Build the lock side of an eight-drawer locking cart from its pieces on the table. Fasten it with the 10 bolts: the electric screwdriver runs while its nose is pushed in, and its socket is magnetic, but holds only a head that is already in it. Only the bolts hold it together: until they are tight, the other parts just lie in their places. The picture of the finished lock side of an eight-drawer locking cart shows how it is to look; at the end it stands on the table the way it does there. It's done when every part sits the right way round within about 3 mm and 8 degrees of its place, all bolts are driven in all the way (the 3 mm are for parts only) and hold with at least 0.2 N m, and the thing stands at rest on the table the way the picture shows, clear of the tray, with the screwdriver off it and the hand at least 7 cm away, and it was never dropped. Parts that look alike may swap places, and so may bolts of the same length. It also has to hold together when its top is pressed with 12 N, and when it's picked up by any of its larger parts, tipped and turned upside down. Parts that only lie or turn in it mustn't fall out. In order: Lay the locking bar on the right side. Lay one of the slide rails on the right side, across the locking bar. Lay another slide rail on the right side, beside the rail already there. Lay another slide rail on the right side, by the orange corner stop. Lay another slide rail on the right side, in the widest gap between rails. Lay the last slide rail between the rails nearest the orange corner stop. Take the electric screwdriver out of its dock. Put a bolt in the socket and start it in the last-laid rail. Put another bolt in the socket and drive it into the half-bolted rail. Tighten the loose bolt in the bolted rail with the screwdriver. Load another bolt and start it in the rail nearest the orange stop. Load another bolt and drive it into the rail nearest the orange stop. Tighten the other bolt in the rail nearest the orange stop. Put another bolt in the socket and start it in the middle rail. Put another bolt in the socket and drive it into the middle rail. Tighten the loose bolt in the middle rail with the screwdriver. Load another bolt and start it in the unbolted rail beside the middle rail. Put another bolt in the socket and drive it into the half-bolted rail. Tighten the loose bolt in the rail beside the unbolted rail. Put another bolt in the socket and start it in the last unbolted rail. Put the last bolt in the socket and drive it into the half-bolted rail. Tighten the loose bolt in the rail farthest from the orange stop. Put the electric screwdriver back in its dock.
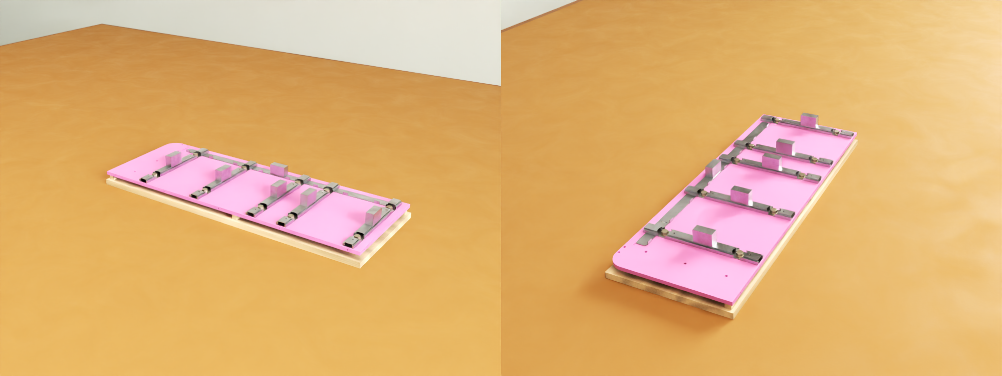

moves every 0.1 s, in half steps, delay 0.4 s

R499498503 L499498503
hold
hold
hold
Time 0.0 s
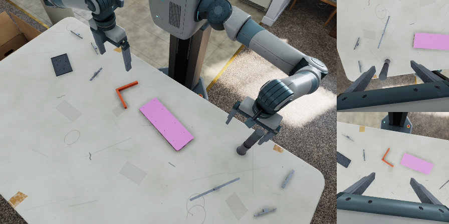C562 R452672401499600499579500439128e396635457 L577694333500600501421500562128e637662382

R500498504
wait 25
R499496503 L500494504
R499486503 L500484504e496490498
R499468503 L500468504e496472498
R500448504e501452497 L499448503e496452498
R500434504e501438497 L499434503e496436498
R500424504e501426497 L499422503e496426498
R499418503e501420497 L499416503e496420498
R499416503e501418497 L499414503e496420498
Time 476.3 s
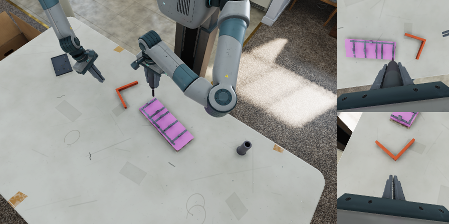C562 R409751438526596496452509413004e375622496 L488719407500600501421500562037e550664351

R363500567518504538500e482550566
R364500565519506540500e485558562
R366496564519506540500e487562558
R372496562516506539500e491564556 Le502502499
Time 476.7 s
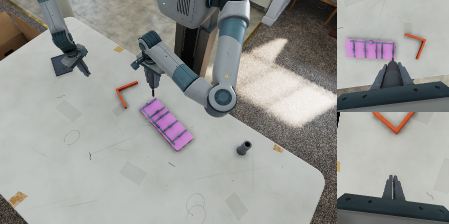C562 R390751447508600504448508415004e372625506 L488719407500600501421500562037e550664351

R377498564515504538500e494566554
R396500555514504531500e497560543 Le499508498
R419498544511504526500
R447510528508502518500
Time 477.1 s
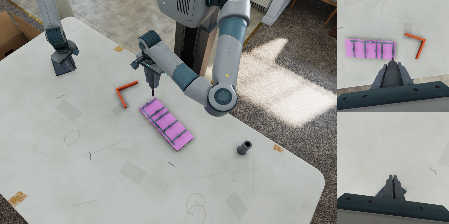C562 R368751457488598513445505417004e370633517 L488719407500600501421500562037e551664352

R473526518
R492526509
hold
R501504502
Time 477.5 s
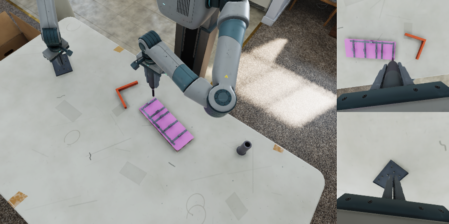C562 R350752466471594521442500418004e370641523 L488719407500600501421500562037e550665351

hold
hold
hold
hold
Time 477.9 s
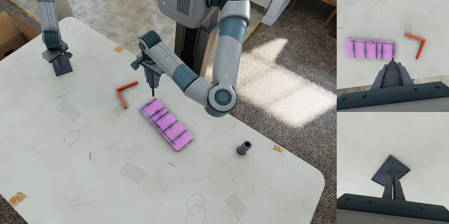C562 R349755467469593522442500418004e370643522 L488719407500600501421500562037e550665351

hold
hold
hold
hold
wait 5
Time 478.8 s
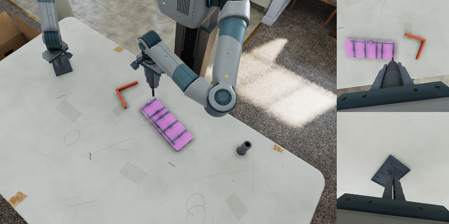C562 R349755467469593522442500418004e370643522 L488719407500600501421500562037e550665351

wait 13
R504500500500502500500 L501492497
R506502499498506501500 L496486489
R511508496498510501500 L488478472
R516514495498514501500 L481468451
R518518494500514500500 L472456428
R512518497500512500500 L465448407
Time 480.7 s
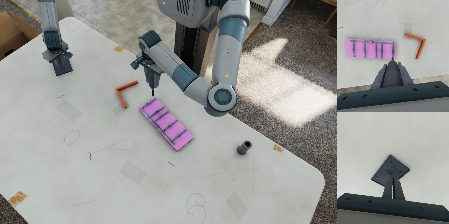C562 R349755467470593522442500419004e370643522 L488719407500600501421500562037e550664351

R508514498 L458442395e516436484
R504508500 L455438390e512422484
R503506501 L457438393
R503504501 L462440402
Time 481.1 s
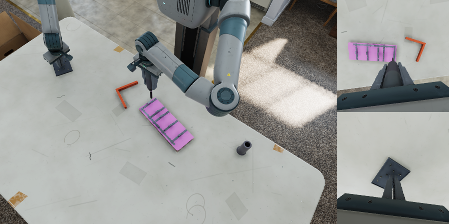C562 R351758466471593524436500423004e370645519 L483713397501600501421500562037e552660350

R503502501 L472450419
R503502501 L480462442
L488476463
R503500501
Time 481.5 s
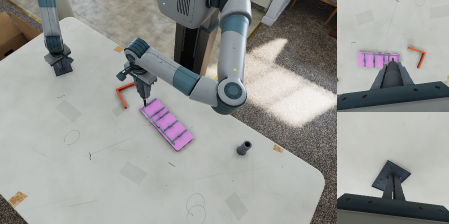C562 R351760466472593524435499424004e370646519 L476704380501600502421500562037e554649348

L498492492
R506498499 L501494497498500501500
R507498496
R512498493
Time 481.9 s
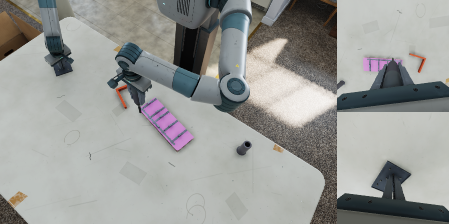C562 R351761466472593524435499424004e370647519 L473700372501600501421500562037e553646348

R512498493
R510498494
R508500498499500498500
R506500499494500494500
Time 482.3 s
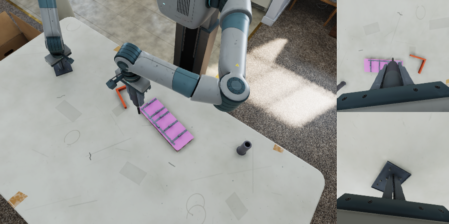C562 R352761466471593524435499424004e370647518 L473700371500600501421500562037e553645348

R504502500487500485500
R503506501475500473500
R501506502468500465500
R501506502466500462500
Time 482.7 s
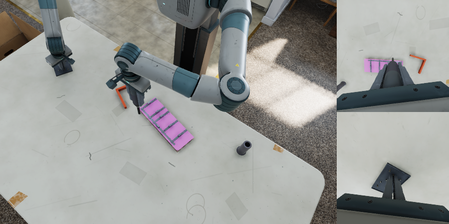C562 R353761465472593523435500424004e370647518 L473700371500600501421500562037e553645348

R499504503469500467500
R499502503478500478500
R499500503486500487500
hold
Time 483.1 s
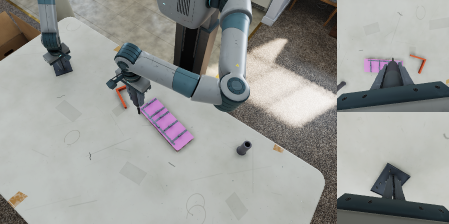C562 R353761464486598512435500424004e370647529 L473700371500600501421500562037e553646348

hold
hold
R501500502501500502495
hold
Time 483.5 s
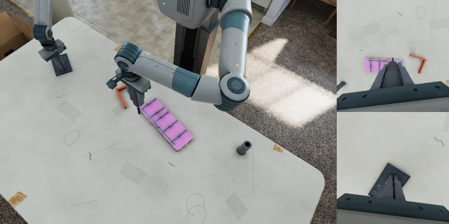C562 R353762464499600499435499424004e370648535 L473700371500600501421500562037e553646348

hold
hold
hold
R500500500500500500500
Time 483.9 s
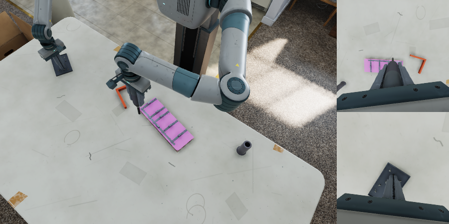C562 R353762465500600499435499424001e370648536 L473700371500600501421500562037e553645348

hold
hold
hold
hold
hold
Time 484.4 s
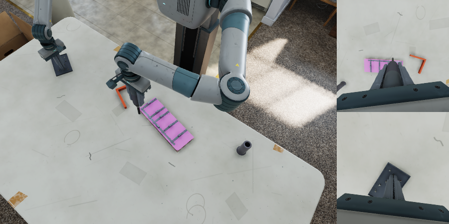C562 R353762465500600499435499424001e370648535 L473700371500600501421500562037e553646348

hold
hold
hold
hold
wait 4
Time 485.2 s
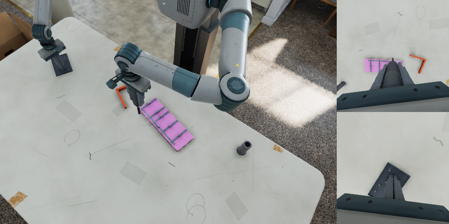C562 R353762464500600499435499424001e370648535 L473700371500600501421500562037e553646348

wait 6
R503498501
R503484501
R503466501
R505438497499500498500e498470508
R513418490498500497500 Le500496500
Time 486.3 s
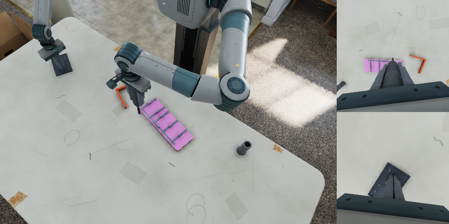C562 R353762464500600499435499424001e370648535 L473700371500600501421500562037e553646348

R533424477495500491500e499470505
R554444462490498487500
R578468443486498480500
R596478426482498476500
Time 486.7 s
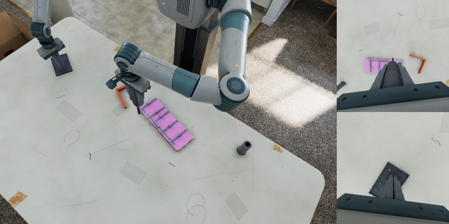C562 R353755464500600498435499424001e370645537 L472700371500600501421500562037e553646348

R609482416479498471500
R617484414476498470500e499516470
R619482413475498468500
R618482412475498468500
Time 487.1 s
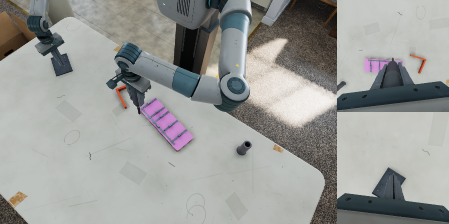C562 R361748458507600494435500424001e370643537 L473700371500600501421500562037e553646348

R619484411475498468500
R621484410475500468500
R621482410473500469500e502534460
R621482410473500469500
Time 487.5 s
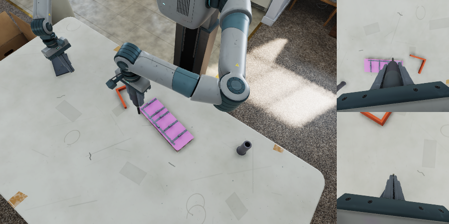C562 R381745442525595480436501423001e370646533 L473700371500600501421500562037e553645348

R622480411473498469500
R620478412474498471500
R619478411474498471500
R617478410473500469500
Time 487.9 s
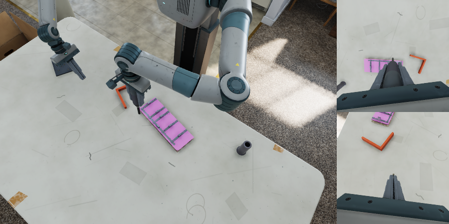C562 R398743430539587470437501422001e370651528 L473700371500600501421500562037e553645348

R617480407475500468500e518566443
R616480408475500468500
R616480408474500471500
R613478412474500471500
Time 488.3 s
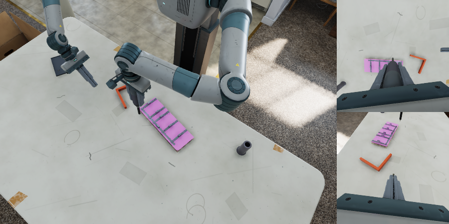C562 R417740415553575459438501421001e372659520 L473700371500600501421500562037e553645348

R611476413474500471500
R610476414473500469500
R609476416474500471500
R605480421474500471500e563598445
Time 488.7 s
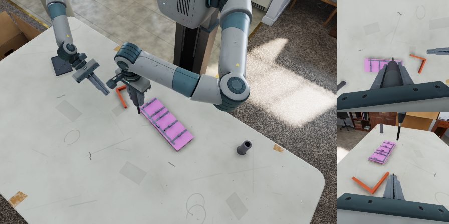C562 R435737400564558450439501421001e376670511 L473700371500600501421500562037e553645348

R598484430479500475500
R590490436484502479500
R578500443
R569506451494502494500
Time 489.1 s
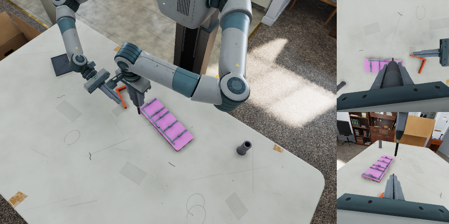C562 R452734386573540444439500421001e384686502 L473700371500600501421500562037e553645348

R552510463
R537510476
R522506485
R513502495
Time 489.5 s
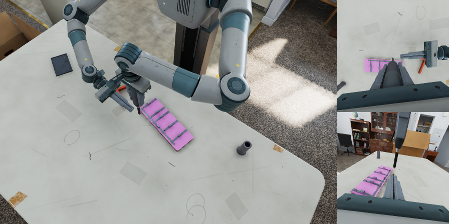C562 R466733376576527441439499421001e392695494 L473700371500600501421500562037e553645348

R506500499
R503500501
R503500501
hold
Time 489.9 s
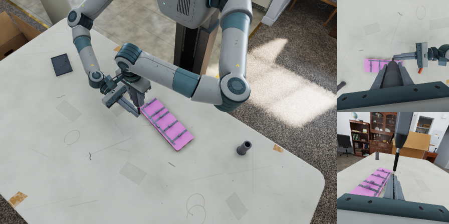C562 R472735371576526441439499421001e395697490 L473700371500600501421500562037e553645348

hold
hold
hold
hold
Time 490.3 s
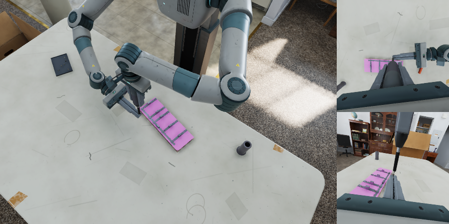C562 R473735371576526441439499421001e395697490 L473700371500600501421500562037e553645348

hold
hold
hold
hold
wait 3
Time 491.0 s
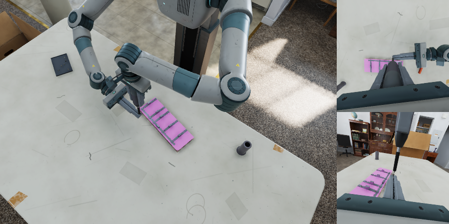C562 R473735371576526441439499421001e395697490 L473700371500600501421500562037e553645348

hold
hold
hold
hold
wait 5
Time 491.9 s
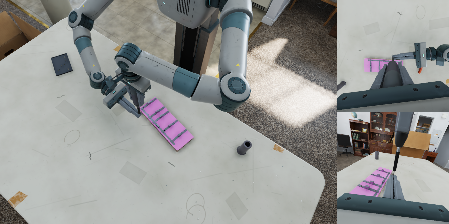C562 R473735371576526441439499421001e395697490 L473700371500600501421500562037e553645348

hold
hold
hold
hold
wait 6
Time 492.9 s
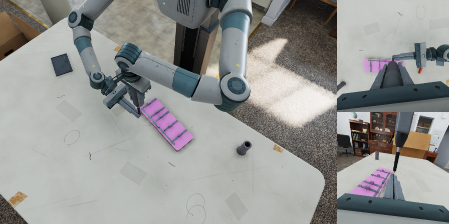C562 R473735371576526441439499421001e395697490 L473700371500600501421500562037e553645348

hold
hold
hold
hold
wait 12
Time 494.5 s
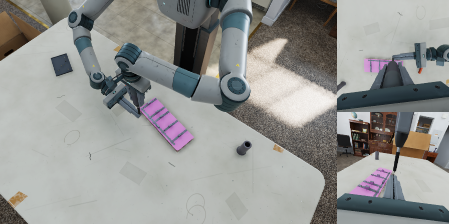C562 R473735371576526441439499421001e395697490 L473700371500600501421500562037e553645348

hold
hold
hold
hold
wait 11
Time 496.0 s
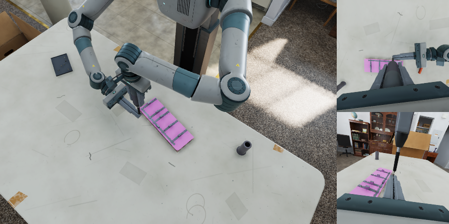C562 R473735371576526441439499421001e395697490 L473700371500600501421500562037e553645348

hold
hold
hold
hold
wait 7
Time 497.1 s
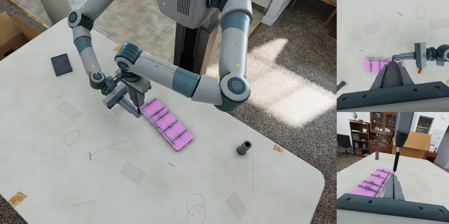C562 R473735371576526441439499421001e395697490 L473700371500600501421500562037e553645348

hold
hold
hold
hold
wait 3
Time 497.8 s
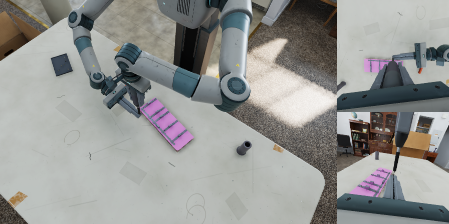C562 R473735371576526441439499421001e395697490 L473700371500600501421500562037e553645348

hold
hold
hold
hold
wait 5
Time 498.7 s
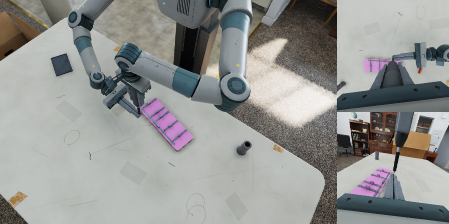C562 R473735371576526441439499421001e395697490 L473700371500600501421500562037e553645348

hold
hold
hold
hold
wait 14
